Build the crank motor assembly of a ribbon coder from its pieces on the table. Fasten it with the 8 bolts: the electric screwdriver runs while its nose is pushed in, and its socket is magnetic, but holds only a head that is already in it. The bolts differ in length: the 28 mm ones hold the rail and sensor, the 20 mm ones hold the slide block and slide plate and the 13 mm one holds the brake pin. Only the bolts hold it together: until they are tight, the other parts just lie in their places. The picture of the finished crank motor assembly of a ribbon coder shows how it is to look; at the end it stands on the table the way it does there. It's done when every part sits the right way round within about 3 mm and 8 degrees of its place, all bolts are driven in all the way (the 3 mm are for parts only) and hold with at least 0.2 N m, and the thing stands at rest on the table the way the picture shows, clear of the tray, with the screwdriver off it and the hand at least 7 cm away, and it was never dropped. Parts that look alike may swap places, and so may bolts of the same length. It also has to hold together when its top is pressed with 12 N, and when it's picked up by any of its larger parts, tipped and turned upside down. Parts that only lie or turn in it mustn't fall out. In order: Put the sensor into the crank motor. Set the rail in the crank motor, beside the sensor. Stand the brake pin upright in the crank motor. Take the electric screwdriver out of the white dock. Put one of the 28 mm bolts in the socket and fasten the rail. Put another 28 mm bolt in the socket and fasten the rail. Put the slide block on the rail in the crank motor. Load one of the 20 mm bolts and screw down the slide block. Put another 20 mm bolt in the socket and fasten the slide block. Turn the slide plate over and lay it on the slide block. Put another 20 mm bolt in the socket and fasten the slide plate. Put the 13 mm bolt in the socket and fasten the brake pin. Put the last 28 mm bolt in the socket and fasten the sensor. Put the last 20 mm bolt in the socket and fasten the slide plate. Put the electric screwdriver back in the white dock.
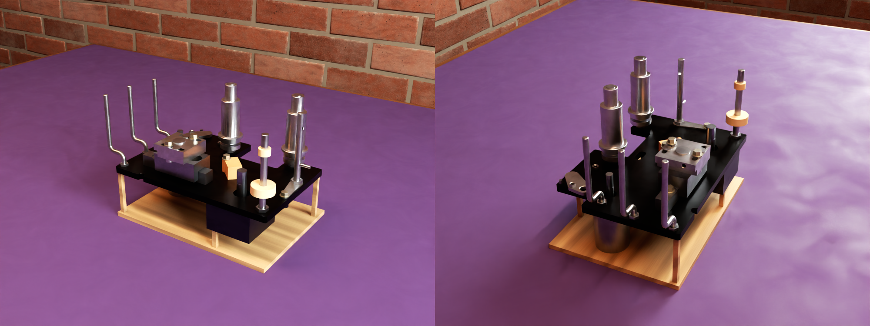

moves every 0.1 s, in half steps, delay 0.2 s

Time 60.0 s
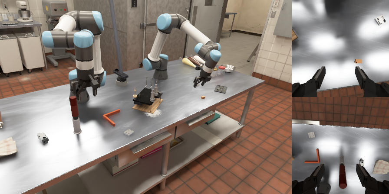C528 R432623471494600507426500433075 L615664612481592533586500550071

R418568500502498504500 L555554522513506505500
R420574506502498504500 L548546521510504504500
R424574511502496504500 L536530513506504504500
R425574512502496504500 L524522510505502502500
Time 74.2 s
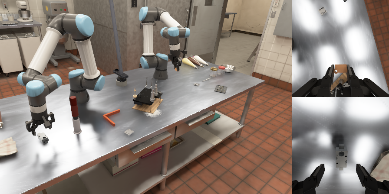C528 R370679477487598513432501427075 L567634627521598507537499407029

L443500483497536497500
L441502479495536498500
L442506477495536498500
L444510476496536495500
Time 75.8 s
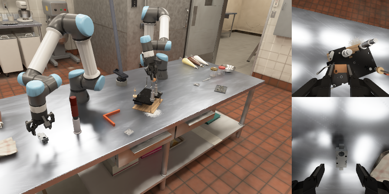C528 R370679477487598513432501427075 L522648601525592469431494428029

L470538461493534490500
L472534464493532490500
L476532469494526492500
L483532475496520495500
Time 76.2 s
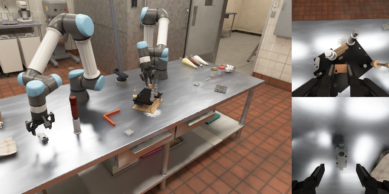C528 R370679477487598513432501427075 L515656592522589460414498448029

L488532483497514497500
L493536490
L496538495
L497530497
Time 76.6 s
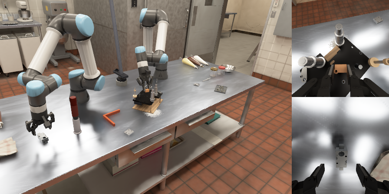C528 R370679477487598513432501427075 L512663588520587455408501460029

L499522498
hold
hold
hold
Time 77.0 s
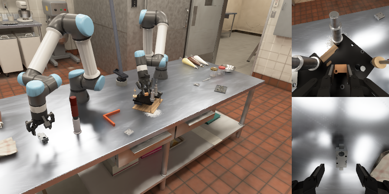C528 R370679477487598513432501427075 L511670587520587455408500460029

hold
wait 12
L500502500500502500500
L498506501498502501500
L498510501498502501500
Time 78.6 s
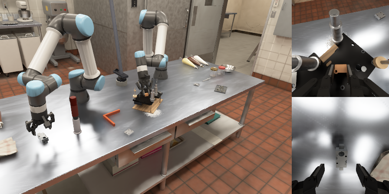C528 R370679477487598513432501427075 L511670587520587455408500461029

L498512501498502501500
L500510500
hold
hold
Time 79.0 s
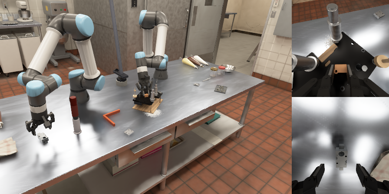C528 R370679477487598513432501427075 L511672587519586453408499462029

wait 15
L501504502500500500514
L501504502500500500509
hold
hold
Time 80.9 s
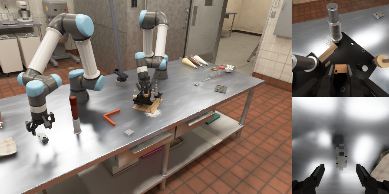C528 R370679477487598513432501427075 L511672587519586453407499462030

hold
hold
hold
hold
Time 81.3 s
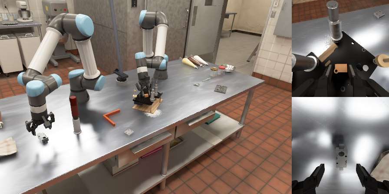C528 R370679477487598513432501427075 L511672587519586453408500462039

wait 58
R498508501500500500475
R493526503497500499500
R491540504
R492540501
R494532502
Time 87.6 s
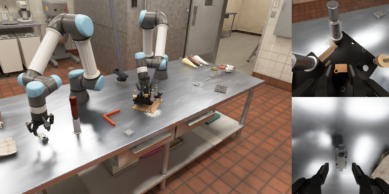C528 R369683477488598512432500427050 L511672587519586453408499462039

R496522502
R498512501
R500508500
R500506500
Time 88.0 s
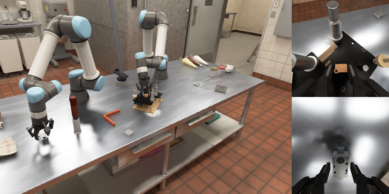C528 R368689478488599512432500427050 L511672587519586453408499462039

R501504502
hold
R500502500
hold
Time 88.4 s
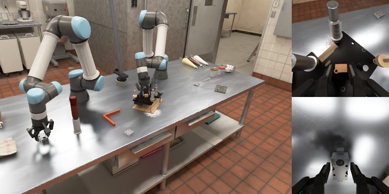C528 R368690478488599512432500427050 L511672587519586453408499462039

hold
hold
hold
hold
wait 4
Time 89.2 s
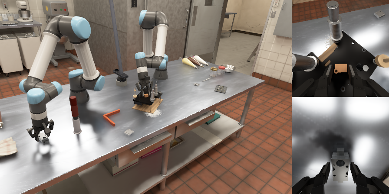C528 R368690478488599512432500427050 L511672587519586453408499462039

R500500500500500500460
R500500500500500500460
R500500500500500500460
R497500499498500501490
R498500501500500500490
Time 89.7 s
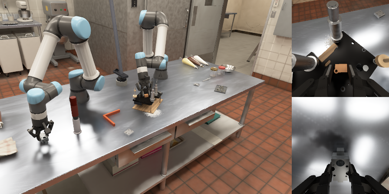C528 R368690478488599512432500427034 L511672587519586453408499462039

R498500501500500500490
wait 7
R500500500
hold
hold
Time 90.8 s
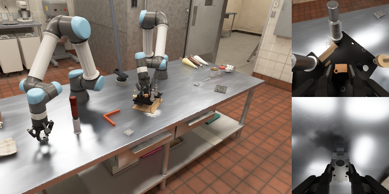C528 R368690478488599512432500427034 L511672587519586453408499462039

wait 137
R501492502 L498492501
R502472504 L496474506
R504450509 L494452511500500500510
R509434522500504500500 L495436515500496500500
R518434542500508500500 L497422514499492498500
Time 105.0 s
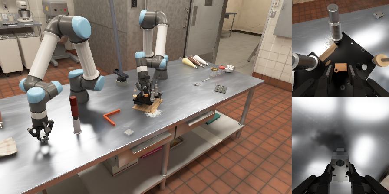C528 R368687479488599512432500427034 L511668588519586453408499462039

R528442566501514502500 L504410514500486496500
R536454585503518501500 L519414520500480496500
R538462590502518499500 L545438540500478496500
R539464592502518499500 L567464556498476494500
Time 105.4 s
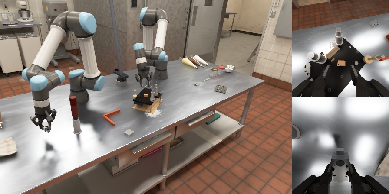C528 R373674490488599512426499433034 L511651591524585454411501455049

R542464593502518499500 L578486565498476494500
R545468592502520499500 L579500568499476494500
R552472591502520499500 L581502574499476494500
R556478587502518499500 L581502572501476493500
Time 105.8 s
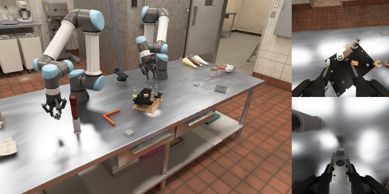C528 R381667510490599514418500443034 L525644604535584458420503440049

R562478584502518499500 L583500571501476493500
R567482580502518499500 L582500570499476494500
R572484578502520499500 L584500569499476494500
R576488576502520499500 L584502569499476494500
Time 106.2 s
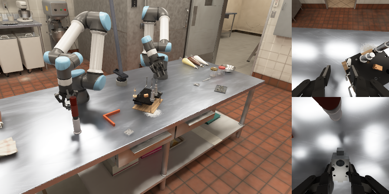C528 R394662529492599515410499456034 L543644620545582464432505427049

R577490574502518499500 L584500569499476494500
R578494571502518499500 L582500570499476494500
R578496571501518497500 L582500570499476494500
R576496572501518497500 L581500568501476493500
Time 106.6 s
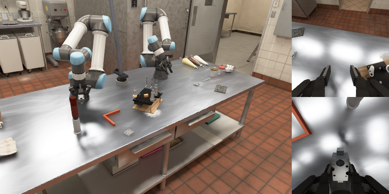C528 R410660546493599516405499469034 L561644635553580471445506416049

R580496570501518497500 L579498568501476493500
R583498571502520499500 L582498570499476492500
R583500571503520497500 L582500570499476492500
R582502570501518497500 L580502570499476494500
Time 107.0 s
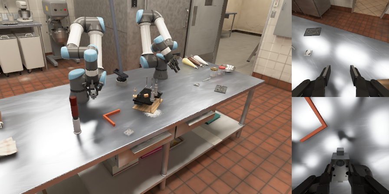C528 R427660561496599516402498483034 L579644650560577480461507408049

R585500568501518497500 L581500572499476494500
R585498562501518497500 L581500572499476494500
R587496556501520497500 L581498572499476494500
R592494552503520497500 L581500572499476494500
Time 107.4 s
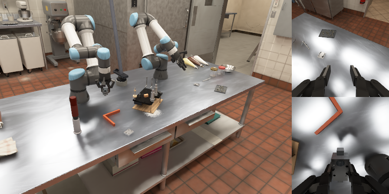C528 R445661576498599517400498497034 L596644665566574490477507403049

R597494550503518497500 L583500571499476492500
R600496546501518497500 L582502570499478492500
R600496542501520497500 L582500570499478494500
R603496539501520497500 L581502572498476494500
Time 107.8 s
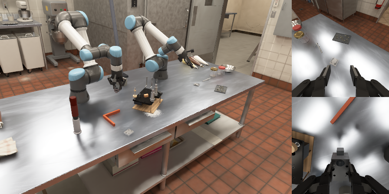C528 R465661588500599517401498511034 L614644680570572501495507400049

R604496536503518497500 L579504573497476493500
R602498535503518497500 L578514571499478492500
R601500533501518497500 L575532568499478494500
R592504528501516497500 L564552560499476494500
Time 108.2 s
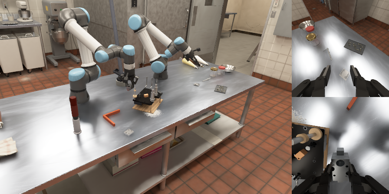C528 R487660596502599516403498525034 L631644696571569512513505401049

R574510521501512497500 L552572545499476492500
R556520513501510497500 L538588534499476492500
R535528507 L524594520501478493500
R521530504 L511592511501480493500
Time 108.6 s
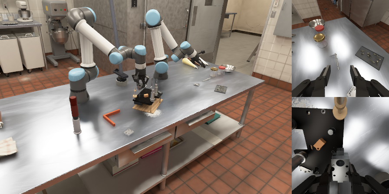C528 R504662601504599516407498536034 L644657708570567524530502405049

R510528502 L504582505499482494500
R503522501 L501568502500486496500
L500548500500492496500
R502500499 L500530500499494498500
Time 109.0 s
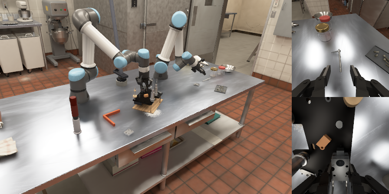C528 R508669602505599516407499537034 L646675710569565534543501410049

L500514500
R500498500
hold
hold
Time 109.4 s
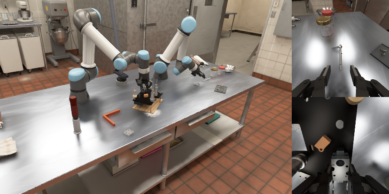C528 R508670602505599516407499537034 L646681710568564536547500411049

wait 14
R500498500
R502502499499500498500
R501506497
R499508498499500498500
R499508498
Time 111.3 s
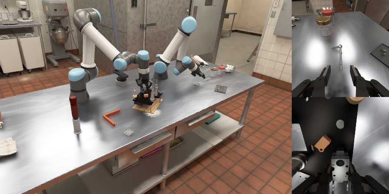C528 R508671602506599516407500537034 L646681710568564536546500411049

hold
hold
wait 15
R500504500500500500515
R500504500500500500508
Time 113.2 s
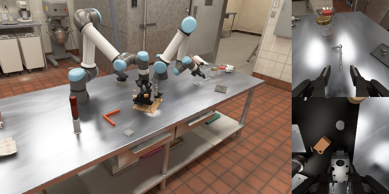C528 R508672602507599516407501537034 L646681710568564536546500411049

hold
hold
hold
hold
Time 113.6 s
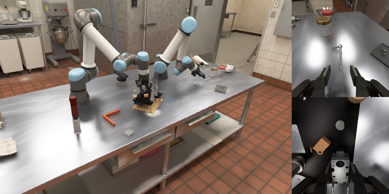C528 R508672602507599516407501537042 L646681710568564536546500411049

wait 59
L505508502501500497475
L516524506501498497500
L521534508
L521534508500498500500
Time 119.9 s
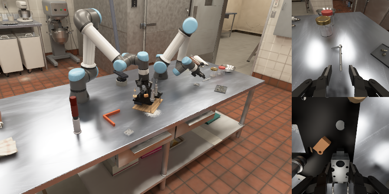C528 R508672602507599516407501537042 L648683711568563537547500412022

L516528506
L510518504
L505512502
L503508503
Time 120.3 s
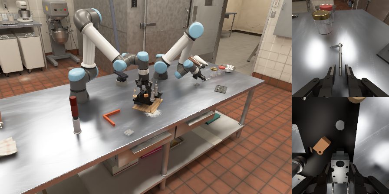C528 R508672602507599516407501537042 L651689712568563537548500412024

L503506501
hold
L500502500
hold
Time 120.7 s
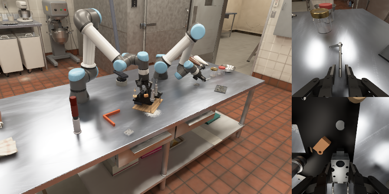C528 R508672602507599516407501537042 L652690712568563537548500412024

hold
L500500500
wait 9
L500500500500498500476
hold
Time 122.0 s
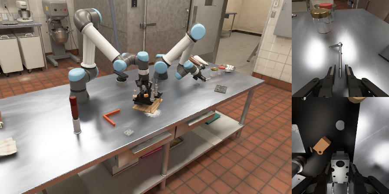C528 R508672602507599516407501537042 L652690713568563537548500412024

hold
hold
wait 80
R499488498 L500486500
R496466495500500500534 L497466499
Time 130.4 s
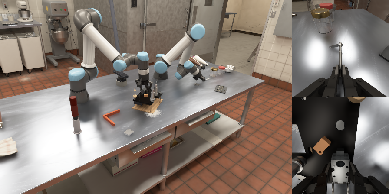C528 R508672602507599516407501537042 L652690713568563538549500413007

R490448487500498500500 L492446497498500501500
R481438476500494500500 L484432494496498502500
R466438460498488501500 L469424487492496506500
R451442445497480499500 L449420483485492511500
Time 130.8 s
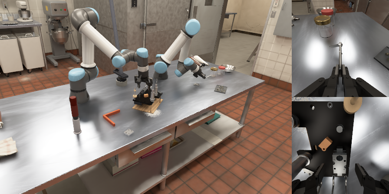C528 R506662599507599516406501535075 L650679712568563537549499413007

R442446436496476500500 L437416479480490515500
R439448433496474502500 L433418476478490516500
R437450433496474502500 L432418473478490516500
R436454432496474502500 L429416471478490516500
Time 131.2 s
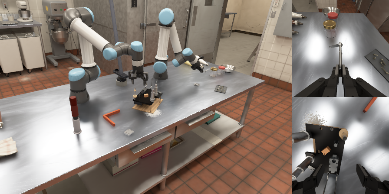C528 R494650586506599515402503519076 L638662708561573532555492417007

R438452431494474502500 L430416473478492516500
R438450431494474502500 L433418476480492515500
R437450429494472502500 L435420475480490515500
R435452428496472502500 L435422475478490516500
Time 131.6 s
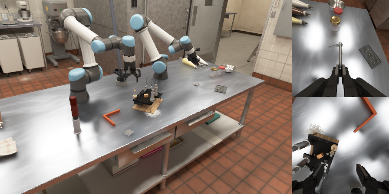C528 R480639571504599513400504499076 L623644702551582524561485422007

R433456430496474502500 L434426472478490516500
R432464431494474502500 L431430464480490515500
R432468431494474502500 L429440456480490515500
R428470428496474502500 L428448448480492515500
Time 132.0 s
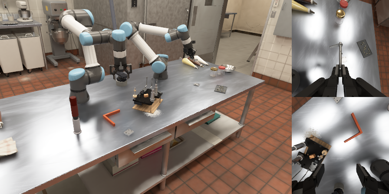C528 R466630556502599510402504479076 L608628695542590515569479430007

R428476428496474502500 L425458441478492516500
R428482428494474502500 L423466437478490516500
R429488426494474502500 L423476433480490515500
R430494421496472502500 L426486427480492515500
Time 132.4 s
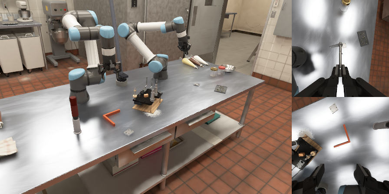C528 R451624541501600508408504460076 L591618683533594503576476439007

R427498420496472502500 L426494423479492513500
R426500418494474502500 L427500420478492514500
R428498422494476501500 L427500420479492513500
R430498421496474500500 L424500417479490513500
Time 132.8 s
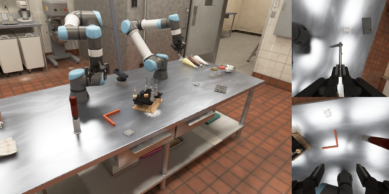C528 R435623524500600506419503442076 L575616668524597491582475448007

R430498423496474502500 L423502415478490514500
R434500426494476502500 L426504418478492514500
R439500433494478502500 L427502420478492514500
R446502445496482502500 L428500422478492514500
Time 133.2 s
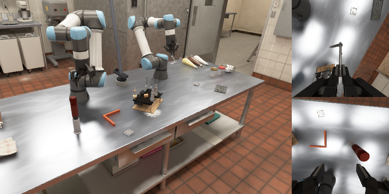C528 R420622508500600503431502428076 L558616650516596478588476459007

R459500461496486502500 L429504419477492512500
R474502474498490501500 L431508414477492512500
R485500485 L431512410478492514500
R495500493498498501500 L436516410478492514500
